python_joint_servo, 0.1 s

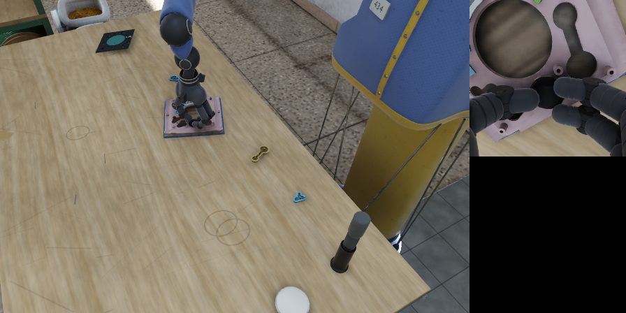R joints 87 60 -113 122 -69 -15 26, 563 -355 794, 0 0 -100, -56 83 0, 13, tips 0 -20 159, 15 15 160, -15 16 160. Torso joints 737. Base. Camera 876 565 1696, -31 -59 -75, -89 45 1
arm.servo_j([1.522, 1.047, -1.975, 2.125, -1.199, -0.256, 0.447])
arm.gripper.move(0.013)
arm.move_thumb(0.000, -0.020, 0.159)
arm.move_index(0.015, 0.015, 0.160)
arm.move_middle(-0.015, 0.016, 0.160)
torso.move(0.737)
base.move(0.000, 0.000, 0.000)

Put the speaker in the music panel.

arm.servo_j([1.518, 1.047, -1.976, 2.122, -1.195, -0.258, 0.444])
arm.gripper.move(0.000)
arm.move_thumb(0.000, -0.016, 0.157)
arm.move_index(0.015, 0.013, 0.159)
arm.move_middle(-0.015, 0.013, 0.159)
